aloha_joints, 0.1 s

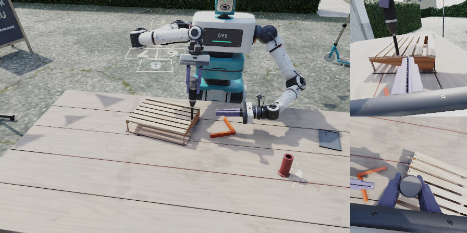R joints 95 34 -78 113 -100 98 -104, 477 -115 236, 35 0 -94, 0 -100 0, 36. L joints 26 37 -43 90 -51 57 -90, 434 11 100, 0 -99 -11, -100 0 0, 2. Torso joints 316. Base. Camera 1634 -20 875, -82 -13 -56, -15 99 0
[0.453, 0.650, -0.749, 1.569, -0.892, 0.992, -1.563, 0.01, 1.666, 0.600, -1.355, 1.967, -1.751, 1.710, -1.814, 0.28, 0.316, 0.000, 0.000, 0.000]

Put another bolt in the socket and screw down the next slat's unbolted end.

[0.455, 0.650, -0.750, 1.567, -0.893, 0.993, -1.561, 0.00, 1.658, 0.604, -1.360, 1.970, -1.756, 1.702, -1.814, 0.16, 0.316, 0.000, 0.000, 0.000]
